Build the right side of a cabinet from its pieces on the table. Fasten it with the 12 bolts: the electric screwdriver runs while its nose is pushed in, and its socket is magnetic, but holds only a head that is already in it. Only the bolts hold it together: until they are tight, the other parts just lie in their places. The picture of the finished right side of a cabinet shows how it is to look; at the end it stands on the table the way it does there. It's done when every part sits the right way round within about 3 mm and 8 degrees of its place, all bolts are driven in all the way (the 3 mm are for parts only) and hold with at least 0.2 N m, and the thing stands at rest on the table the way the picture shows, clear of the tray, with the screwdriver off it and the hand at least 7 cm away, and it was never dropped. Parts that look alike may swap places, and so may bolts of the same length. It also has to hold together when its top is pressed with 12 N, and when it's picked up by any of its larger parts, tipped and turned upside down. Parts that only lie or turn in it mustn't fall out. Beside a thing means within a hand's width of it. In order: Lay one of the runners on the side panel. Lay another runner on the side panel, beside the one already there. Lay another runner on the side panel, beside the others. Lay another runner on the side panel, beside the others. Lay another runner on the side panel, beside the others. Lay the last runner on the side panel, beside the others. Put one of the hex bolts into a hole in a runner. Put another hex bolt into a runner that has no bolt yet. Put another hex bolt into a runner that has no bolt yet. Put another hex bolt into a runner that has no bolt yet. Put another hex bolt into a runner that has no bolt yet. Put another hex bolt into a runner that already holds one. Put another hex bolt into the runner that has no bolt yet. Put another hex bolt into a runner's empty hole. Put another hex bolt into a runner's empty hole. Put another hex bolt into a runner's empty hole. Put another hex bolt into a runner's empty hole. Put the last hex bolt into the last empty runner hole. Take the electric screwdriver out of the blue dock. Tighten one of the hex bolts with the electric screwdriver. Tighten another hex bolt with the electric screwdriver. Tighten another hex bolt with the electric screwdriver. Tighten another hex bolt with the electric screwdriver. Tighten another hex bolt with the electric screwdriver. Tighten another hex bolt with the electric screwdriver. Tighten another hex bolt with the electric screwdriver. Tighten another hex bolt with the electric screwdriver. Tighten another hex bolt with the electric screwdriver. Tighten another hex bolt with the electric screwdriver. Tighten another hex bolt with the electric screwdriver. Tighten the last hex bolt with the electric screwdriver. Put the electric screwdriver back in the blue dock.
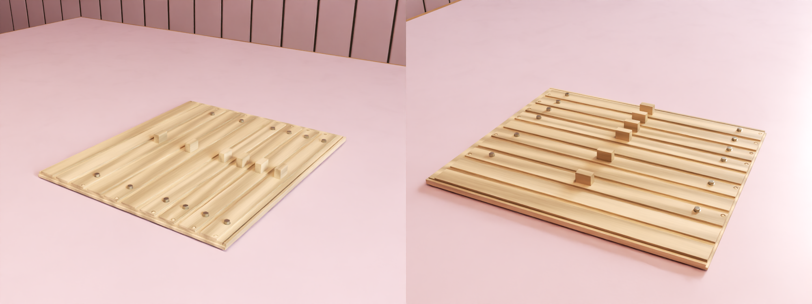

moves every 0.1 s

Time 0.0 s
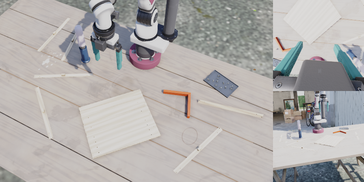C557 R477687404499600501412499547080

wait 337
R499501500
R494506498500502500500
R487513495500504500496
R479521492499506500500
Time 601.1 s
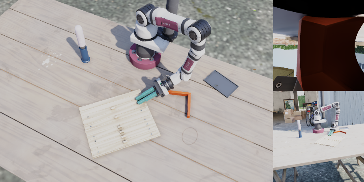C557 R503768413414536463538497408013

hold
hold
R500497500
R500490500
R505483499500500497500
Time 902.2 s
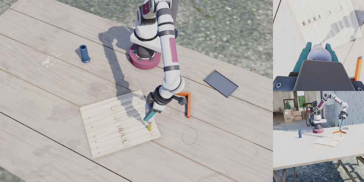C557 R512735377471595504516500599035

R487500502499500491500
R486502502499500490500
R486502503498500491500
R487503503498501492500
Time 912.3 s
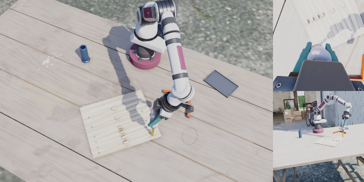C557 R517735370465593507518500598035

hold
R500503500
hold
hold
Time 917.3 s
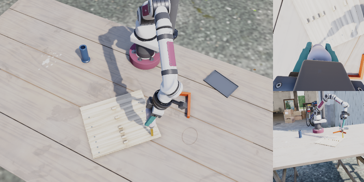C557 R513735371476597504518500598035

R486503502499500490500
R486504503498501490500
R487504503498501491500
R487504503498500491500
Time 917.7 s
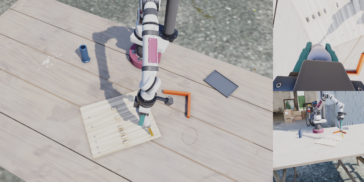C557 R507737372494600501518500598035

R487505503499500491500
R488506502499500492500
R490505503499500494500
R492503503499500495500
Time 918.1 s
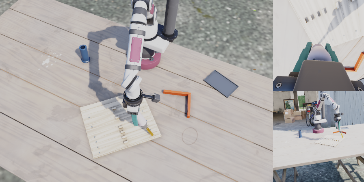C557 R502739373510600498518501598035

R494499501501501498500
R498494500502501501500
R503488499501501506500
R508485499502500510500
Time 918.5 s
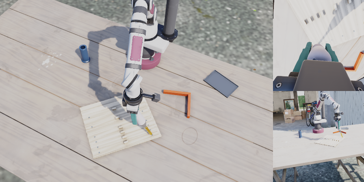C557 R502736373504600500520499598035

R512484499503500512500
R514484499502500513500
R516485499502500514500
R518486499503500515500
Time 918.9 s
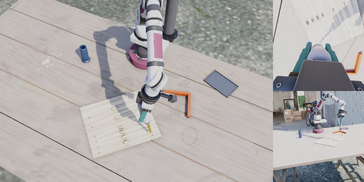C557 R508730373485599503520500598035

R520488500504500516500
R518487500503501515500
R504480501501502508500
R487474503500503502500
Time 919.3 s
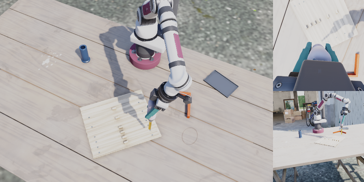C557 R513722373466594507522500598035

R471474507500505500500
R460478511500506500500
R455484513500507500500
R454489515501508500500
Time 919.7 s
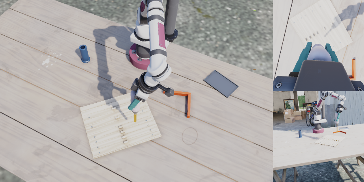C557 R496714378468594510531500595035

R454492518501508501500
R456493520500508501500
R457494522500508501500
R458496524501508500500
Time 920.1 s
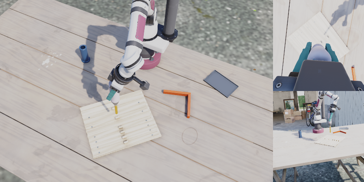C557 R479712386469594514541500591035

R459497527501509500500
R460497530500509501500
R463497532500508501500
R465497534500509500500
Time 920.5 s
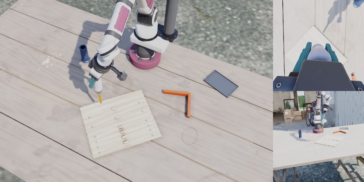C557 R461711399471594518553500585035

R467496536501509500500
R468496538501509500500
R469496540500509501500
R471497541501509501500
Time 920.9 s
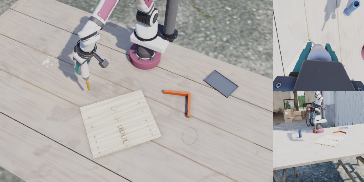C557 R447710415474594521564500577035

R474497542501509500500
R477497542501509500500
R480498545501509501500
R482497547500510501500
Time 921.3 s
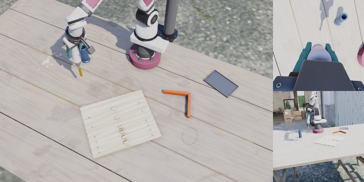C557 R436709437477594526575500566035

R486496547500510500500
R490496548501510500500
R493497549501510500500
R495498549501510500500
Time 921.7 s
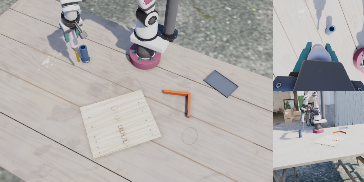C557 R432708455481594528583501556035

R498498548501510500500
R500498547501510500500
R502498545501510500500
R504501540501508500500
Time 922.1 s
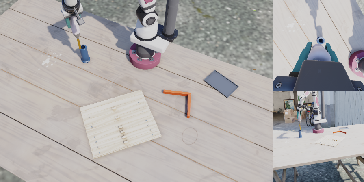C557 R432707478486594531591500541035

R504504528501506500500
R503506515501504500500
R502504506
hold
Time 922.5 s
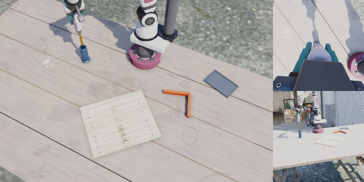C557 R433710484487594533593500537035

R500499500
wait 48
R500500500
R500504500
R500508500499500499500
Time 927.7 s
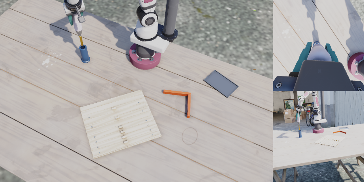C557 R433711484487594532593500537035

R500511499
R500514499499500500500
R500518499
R500522500
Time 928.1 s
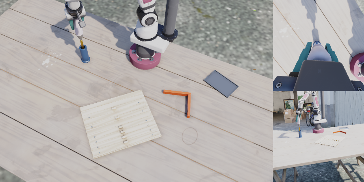C557 R432718484488594531593500537035

R500524500
R500524499
R501523499
R501521499
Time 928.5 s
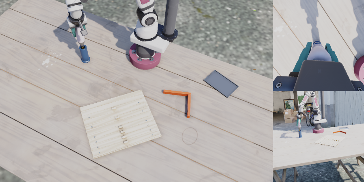C557 R432730484488594531593500537035

R500516499
R501511500
R501508500
R500506499
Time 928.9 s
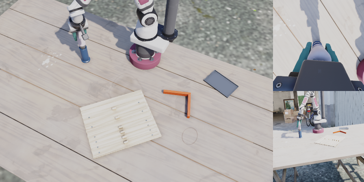C557 R432736484488594531593500537035

R500503499
hold
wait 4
R500502500499500500525
hold
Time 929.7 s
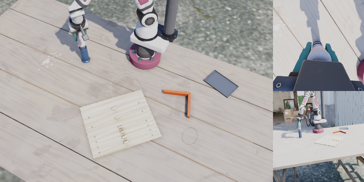C557 R432736484488594531593500537035

hold
hold
R500499499
R501496494
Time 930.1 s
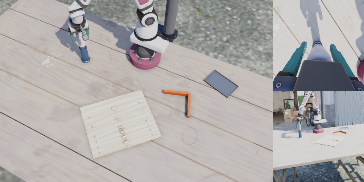C557 R432736484488594531593500537060

R503492488
R505489483
R507486478
R508484475
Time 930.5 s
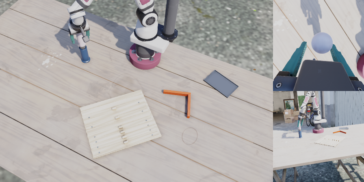C557 R435732476487594531593500537060

R509483474
R510484475
R511485478
R509489484
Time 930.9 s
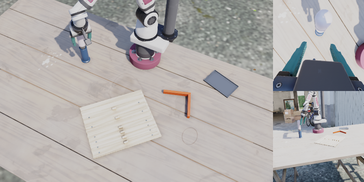C557 R438725467487594531593501537060

R506493490
R503496495
hold
hold
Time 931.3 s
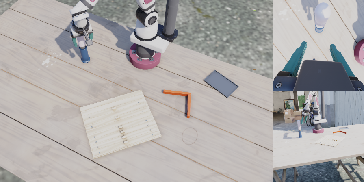C557 R441722463487594531593500537060

hold
hold
hold
hold
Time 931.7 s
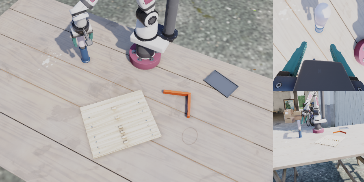C557 R441722463487594531593500537060

hold
hold
hold
hold
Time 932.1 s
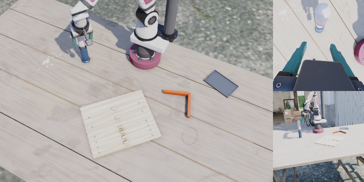C557 R441722463487594531593500537060

done
